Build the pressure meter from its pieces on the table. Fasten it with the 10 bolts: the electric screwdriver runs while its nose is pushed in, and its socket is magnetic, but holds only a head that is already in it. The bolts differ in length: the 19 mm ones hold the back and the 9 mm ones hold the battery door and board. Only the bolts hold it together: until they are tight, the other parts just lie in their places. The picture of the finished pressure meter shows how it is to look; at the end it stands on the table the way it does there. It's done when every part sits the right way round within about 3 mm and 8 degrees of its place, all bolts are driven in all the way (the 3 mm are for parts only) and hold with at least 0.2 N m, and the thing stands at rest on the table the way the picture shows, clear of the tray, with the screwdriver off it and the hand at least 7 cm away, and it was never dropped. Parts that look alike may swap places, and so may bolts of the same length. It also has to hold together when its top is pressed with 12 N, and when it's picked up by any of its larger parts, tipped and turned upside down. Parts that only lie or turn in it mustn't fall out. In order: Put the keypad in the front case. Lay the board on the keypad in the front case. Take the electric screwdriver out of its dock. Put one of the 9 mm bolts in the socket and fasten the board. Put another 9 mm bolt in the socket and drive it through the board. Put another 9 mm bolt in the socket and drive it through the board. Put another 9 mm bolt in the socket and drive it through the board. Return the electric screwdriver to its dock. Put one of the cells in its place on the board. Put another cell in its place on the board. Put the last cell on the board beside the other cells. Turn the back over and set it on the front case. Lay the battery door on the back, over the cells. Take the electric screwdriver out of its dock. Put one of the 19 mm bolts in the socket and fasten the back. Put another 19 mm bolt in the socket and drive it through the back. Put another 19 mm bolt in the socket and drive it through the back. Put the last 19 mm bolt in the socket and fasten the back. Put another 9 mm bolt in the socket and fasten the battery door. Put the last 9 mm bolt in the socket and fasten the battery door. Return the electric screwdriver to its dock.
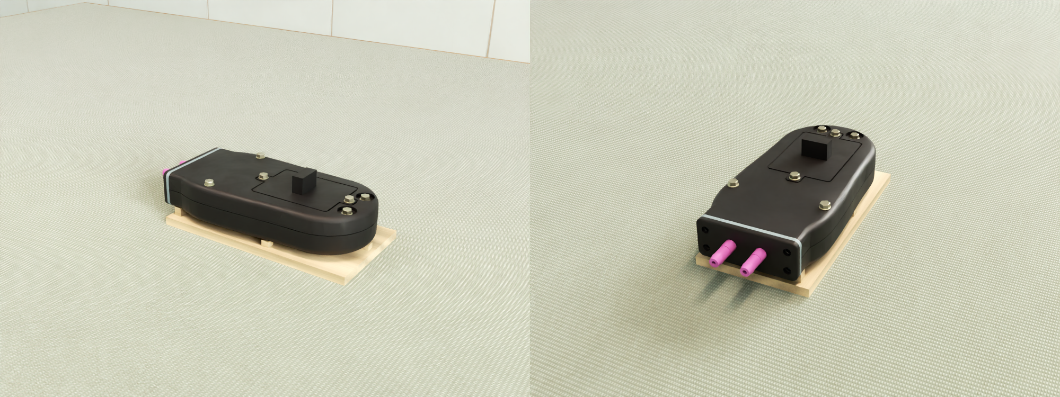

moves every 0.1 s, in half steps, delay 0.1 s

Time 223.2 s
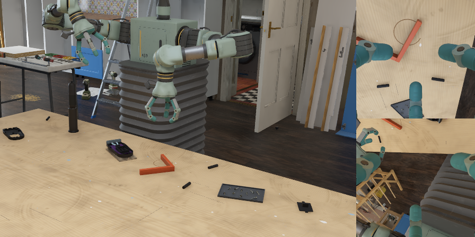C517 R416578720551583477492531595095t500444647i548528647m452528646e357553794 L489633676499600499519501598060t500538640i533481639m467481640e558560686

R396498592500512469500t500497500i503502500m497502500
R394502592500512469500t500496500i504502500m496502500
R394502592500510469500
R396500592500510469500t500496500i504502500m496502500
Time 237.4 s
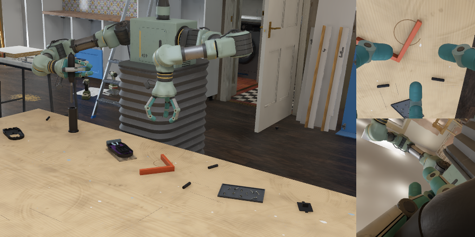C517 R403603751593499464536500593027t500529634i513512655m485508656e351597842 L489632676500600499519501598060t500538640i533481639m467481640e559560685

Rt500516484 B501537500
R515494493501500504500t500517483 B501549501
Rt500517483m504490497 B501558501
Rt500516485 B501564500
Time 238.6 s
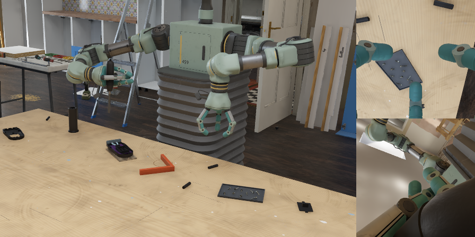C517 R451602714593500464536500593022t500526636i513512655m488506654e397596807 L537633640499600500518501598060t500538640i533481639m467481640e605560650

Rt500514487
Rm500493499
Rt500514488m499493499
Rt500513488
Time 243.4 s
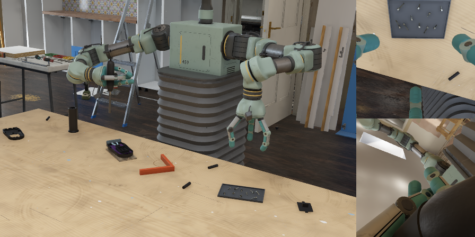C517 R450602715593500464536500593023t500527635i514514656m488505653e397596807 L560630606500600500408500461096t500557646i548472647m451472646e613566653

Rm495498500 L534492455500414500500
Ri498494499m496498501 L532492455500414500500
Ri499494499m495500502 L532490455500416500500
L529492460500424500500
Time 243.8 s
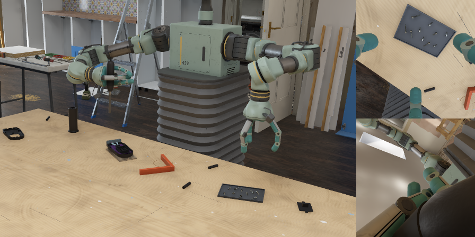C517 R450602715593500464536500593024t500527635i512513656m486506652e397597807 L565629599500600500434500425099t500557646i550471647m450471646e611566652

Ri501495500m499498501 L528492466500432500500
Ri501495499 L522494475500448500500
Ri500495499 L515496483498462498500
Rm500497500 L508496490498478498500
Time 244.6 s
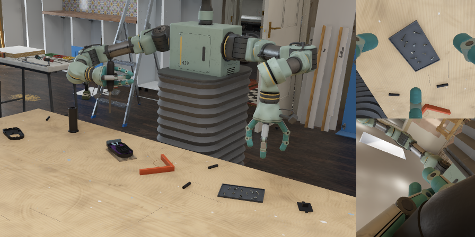C517 R450602715593500464536500593025t500527635i513512655m485508655e397597807 L570628592500600500471500404099t500557646i550471647m450471646e609566651

hold
Rm500496500
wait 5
Ri498496499m503494499
hold
Rm505493498
hold
Rm505493498
Ri500496500
Rm503494499
Ri500496500
hold
Rm501494499
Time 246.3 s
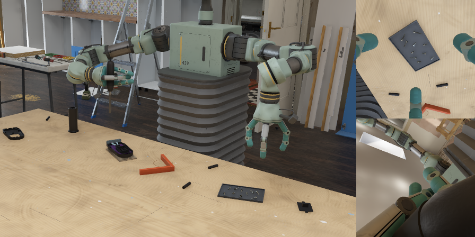C517 R450602715593500464536500593027t500527635i513513655m483509656e397597807 L570628592500600500471500404099t500557646i550471647m450471646e608566651

Ri499496499
hold
Rm502494498
Rm503493498
Ri499496500m504493498
Rm503493498
hold
Ri499495499m503494498
Ri500496499m503494498
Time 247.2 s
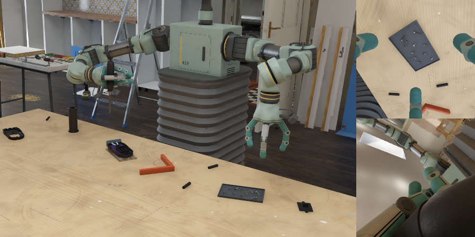C517 R450602715593500464536500593023t500527635i513513656m488506654e397597807 L570628592500600500471500404099t500557646i550471647m450471646e608566651

Ri500496499
Ri500496500
Ri499495499m501495500
Ri499495500m500496500
hold
Rm498497500
Ri500496500
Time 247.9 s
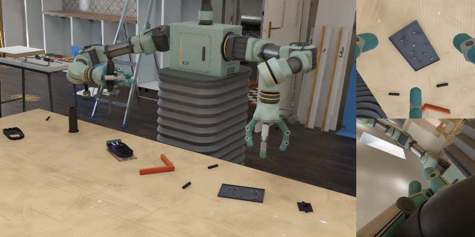C517 R450602715593500464536500593025t500527635i514513656m486507655e397597807 L570628592500600500471500404099t500557646i550471647m450471646e608566651

Ri501496500
Rm499496500
Ri498494499
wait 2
Ri499495499
Ri498494498
Ri498494498m502494499
Ri498494498m503494499
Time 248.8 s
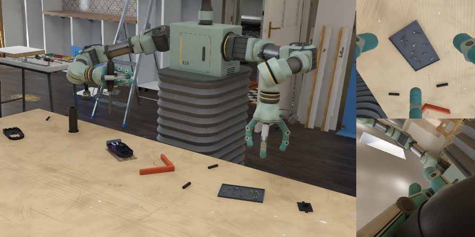C517 R450602715593500464536500593026t500527635i512512655m483509656e397597807 L570628592500600500471500404099t500557646i550471647m450471646e608566651

Ri497494498
hold
Rm501495499
hold
Ri500496500m502495499
Rm504494498
Ri501497500
Ri501497500m504493498
Ri501497501
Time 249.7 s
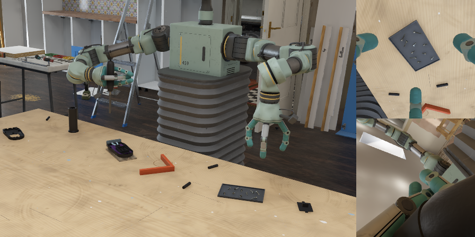C517 R450602715593500464536500593022t500527635i510510654m486507655e397597807 L570628592500600500471500404099t500557646i550471647m450471646e608566651

hold
Ri501497501m501495499
Ri502498501
Ri503498500m500495500
Ri497495499
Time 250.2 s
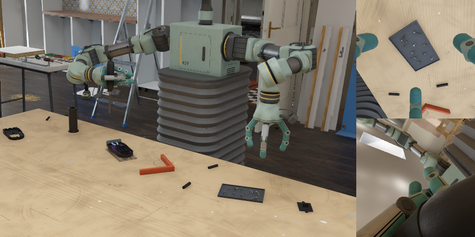C517 R450602715593500464536500593026t500527635i515514656m486507655e397597807 L570628592500600500471500404099t500557646i550471647m450471646e608566651

Ri495493498
Ri494492498m500495499
Ri500495499m500495499
hold
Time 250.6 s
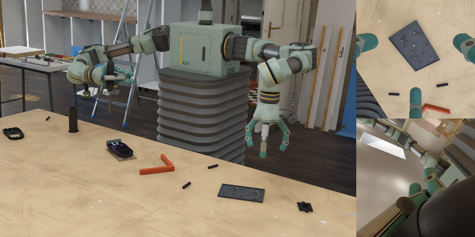C517 R450602715593500464536500593026t500527635i512513656m483509656e397597807 L570628592500600500471500404099t500557646i550471647m450471646e608566651

Ri502496499m503493498
Ri502496499
Ri502496499
Ri502496499m502494499
Ri503496498m502494499 L498502509t500498500i498501500m502501500
Rm502495499 L489514518t500494500i494504500m507504500
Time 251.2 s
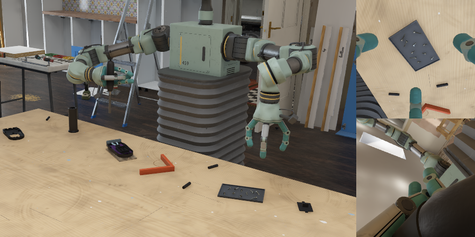C517 R450602715593500464536500593025t500527635i514514656m486507655e397597807 L570628592500600500471500404098t500557646i550471647m451472646e609566651

Ri500494497m501495499 L479532531500498500500t500491500i490506500m510506500
Ri504497499 L466550545t500491500i490506500m510506500
Ri508500501m500496500 L456566558t500494500
Ri503498501 L447578572500498500500t500490500i490505499m509505499
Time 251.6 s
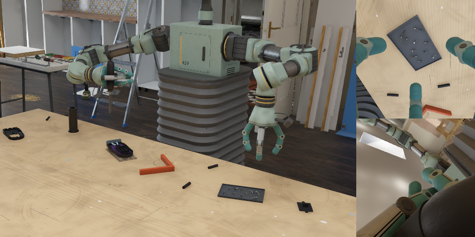C517 R450602715593500464536500593025t500527635i514512654m486507655e397597807 L566635597500600500472500404075t500547646i539478647m461478647e610569652

Ri500497500m500496500 L442584581i492504499m508504499
Ri498497500m500495499 L437588586t500491499i491505499m509505499
Rm501494499 L437588586500498502500t500495498i496503499m505503499
Ri499498500 L439590585500496502500t500496498i496502499m504502499
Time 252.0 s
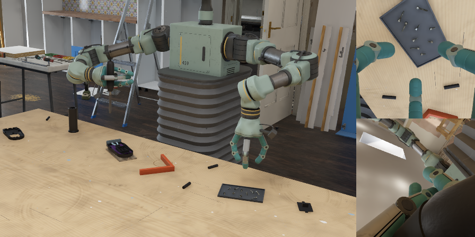C517 R450602715593500464536500593026t500527635i514512654m484508656e397597807 L557648609501600500473500404054t500537645i530483645m470483645e610575652

L446588578i497502499m503502499
Ri499497500 L454586568t500498499m502501499
Ri503499501m501495499 L465578550t500499499m501501499
Ri502499501 L479566531
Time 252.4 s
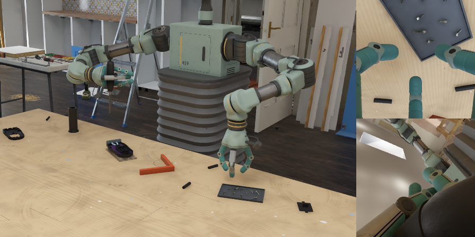C517 R450602715593500464536500593027t500527635i514513655m484509656e397597807 L549662619500600500474500403048t500534644i527484645m473484644e608581651

Ri501498501 L491548514t500500499i500500499m500500499
Rm502494499 L497528507
Ri497496500 Li500500499m500500499
Ri495494499 Lt500499499
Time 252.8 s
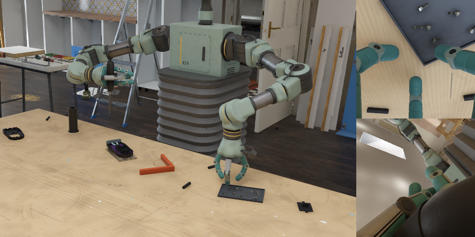C517 R450602715593499464536500593028t500527635i516514656m484508656e397597807 L547668621500600500474500403048t500534643i527484644m473485643e606585651

L500498502498500500500i499500499m501500499
Ri498495499 Lt500499499
Lm500500499
Ri498495499 Lt500499498i500501498m500500498
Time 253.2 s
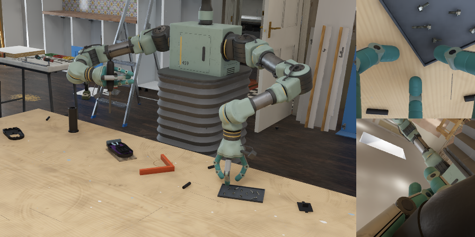C517 R450602715593499464536500593026t500527635i513513656m484508656e397597807 L547669621500600499474499403045t500532641i526485642m474485641e606585651

Ri496494498m502494498
L502498502t500499498i498501498m502501498
Ri497494499 L502508502t500495498i494503497m506504497
Ri498495499m502495499 L503522504t500495498i494503497m506504497
Ri499495499m502494498 L503530504t500496498i495503497m505503497
Ri499495499m502495499 L501532504t500497497i493504488m508505488
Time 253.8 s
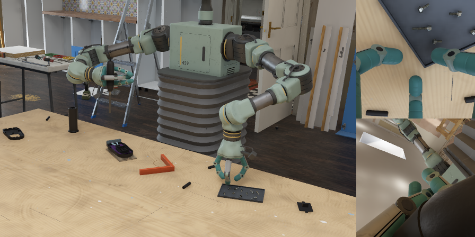C517 R450602715593499464536500593022t500527635i510512655m487507655e397597807 L547670621500600499474499403034t500527638i521488638m479488638e606586651

L501524504t500492492i492504488m508504489
Lt500491490i494503491m506503492
Rm500496499 Lt500494493i498501498m502501498
Ri500496500m499496500 Lt500498498i500500501
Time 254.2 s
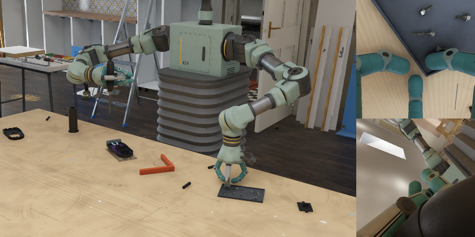C517 R450602715593499464536500593021t500527635i510511654m487506654e397597807 L547674621500600500474500403016t500519629i513492627m488493627e605588651

Lt500493501i495503500m505503500
Ri501496500
Ri501496500m499497500 Lt500495500
Rm499497500 Lt500496499i496503499m504503499
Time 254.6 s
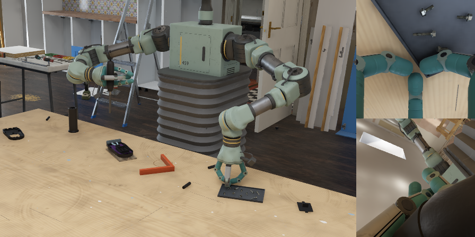C517 R450602715593499464536500593024t500527635i512512655m485508655e397597807 L547675621500600499474499403005t500512629i509495627m492495627e605588651

Ri501496500 Lt500496499i496503499m504503499
L502496502m504502499
Ri500496500 Lt500496500i495502499m505502499
Lm506502498
Rm500495499 Lt500496499i494503497
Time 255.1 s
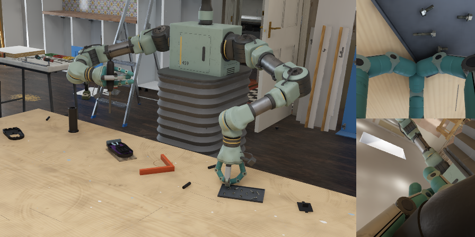C517 R450602715593499464536500593027t500527635i515513656m484508655e397597807 L548674621500600499474499403000t500507630i507496629m493497629e606588651

Rm501495499 Lt500495498i493503496m507503496
Li493504496
Ri497495499 Lm508503496
Lt500495497i492504495
Lm508503495
hold
Rm501495500 Lt500494497m508504495
Ri497494498
hold
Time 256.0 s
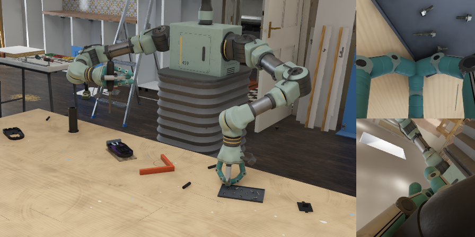C517 R450602715593499464536500593027t500527635i514513656m483509656e397597807 L548674621500600499474499403000t500507630i506496630m494497630e606587651

Rm504493498 Li492505495
Ri499496499m505492498
Ri498495499
Rm500495499
Rm501494499
Rm500495499
Rm501494499
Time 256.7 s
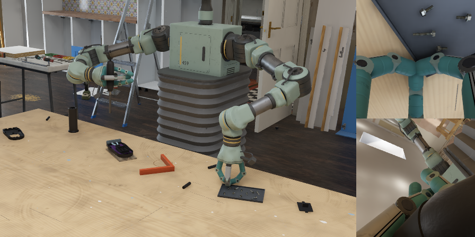C517 R450602715593499464536500593024t500527635i511511655m485508656e397597807 L548674621500600499474499403000t500507631i506497630m494497630e606587651

Ri500496500
Ri500497500
Ri501497500
Ri501497501
hold
Ri501497500
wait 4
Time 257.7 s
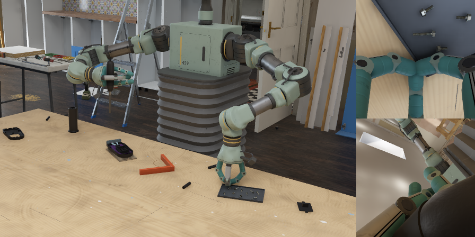C517 R450602715593499464536500593026t500527635i514513656m485508656e397597807 L548674621500600499474499403000t500507631i506497630m494497630e606587651

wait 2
Ri499496500
hold
Rm501495498
Ri499496499
Ri498494499
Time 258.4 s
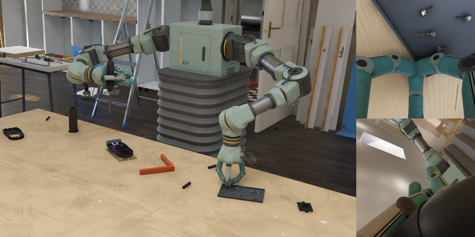C517 R450602715593499464536500593026t500527635i516515656m486507654e397597807 L548674621500600499474499403000t500507631i506497630m494497630e606587651

Ri496493498
Ri498494499m498497500
Ri497494498m498497501
Ri499495499
Ri498494498
Ri501495499m501495499
Ri501495498
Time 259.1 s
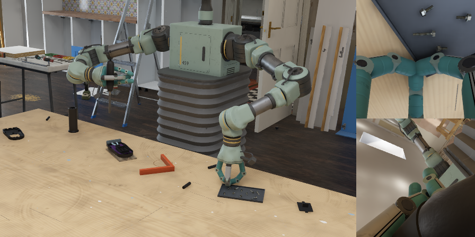C517 R450602715593499464536500593025t500527635i512513656m484508656e397597807 L548674621500600499474499403000t500507631i506497630m494497630e606587651

hold
Ri502495498m501495499
Ri501495497
Ri501496498
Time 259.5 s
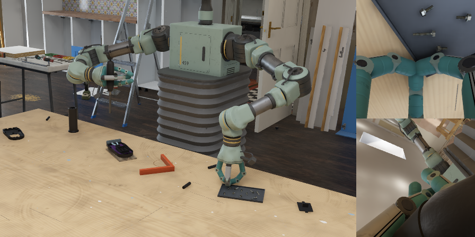C517 R450602715593499464536500593023t500527635i511511654m486507655e397597807 L548674621500600499474499403000t500507631i506497630m494497630e606587651

Ri502497499
Ri504499501m501495500
Ri502498501
Ri503500502m500496500
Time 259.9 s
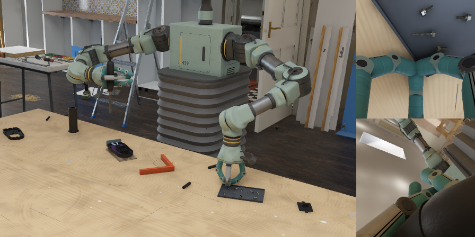C517 R450602715593499464536500593024t500527635i512510653m484509656e397597807 L548674621500600499474499403000t500507631i506497630m494497630e606587651

Ri501498501m503494498
Ri501499501m505492498
Ri499497500m503493498
Rm500495499
Ri498496500m499496499
Ri500498501m499496499
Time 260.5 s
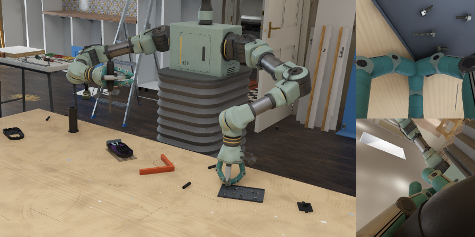C517 R450602715593499464536500593024t500527635i512511654m486508655e397597807 L548674621500600499474499403000t500507631i506497630m494497630e606587651

Ri499497500
Ri499497500m500495499
Ri500497500m499496500
hold
Rm499496500
Ri500497500m500495500
Ri500496500
hold
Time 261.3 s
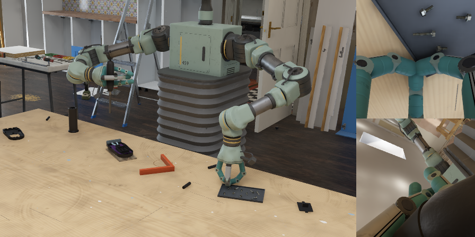C517 R450602715593499464536500593027t500527635i514514656m484509656e397597807 L548674621500600499474499403000t500507631i506497630m494497630e606587651

Rm500495499
Ri498495499m501494499
hold
hold
Ri499495499
Rm501495499
hold
hold
Ri499496500m501495499
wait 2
Ri499495499
Ri500496500
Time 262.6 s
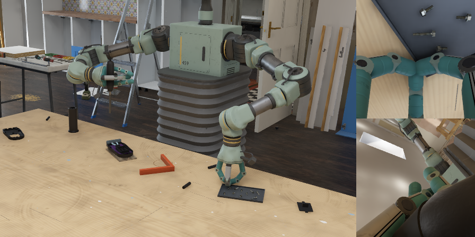C517 R450602715593499464536500593026t500527635i514514656m485508655e397597807 L548674621500600499474499403000t500507631i506497630m494497630e606587651

Ri499495499
hold
Ri500496500
Ri499495499
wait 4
Lt500497498i496503496m505502496
Rm499496500 Lt500504500i503499500m498498500
Lt500509502i508496502m492495502
Lt500509502i508495502m492495502
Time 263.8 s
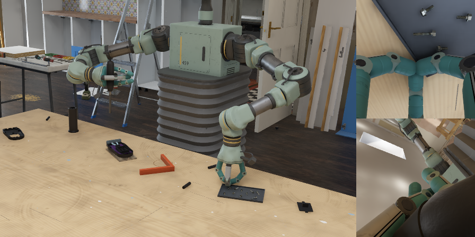C517 R450602715593499464536500593025t500527635i511512655m484509656e397597807 L548674622500600499474499403004t500510630i509495631m491495631e606588651

Ri501496500 Lt500509503i506496502
Rm500496499 Lt500506502
Lt500501500
Ri501497500m501495499
